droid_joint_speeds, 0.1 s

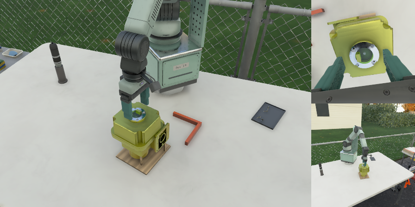R joints -70 37 -23 101 19 47 98, 293 365 231, 0 0 -100, 86 51 0, 77. Camera 514 995 810, -32 -69 -65, -91 42 0

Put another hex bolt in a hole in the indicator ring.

[-0.24, -0.36, 0.05, 0.30, -0.15, -0.02, -0.08, 0.25]
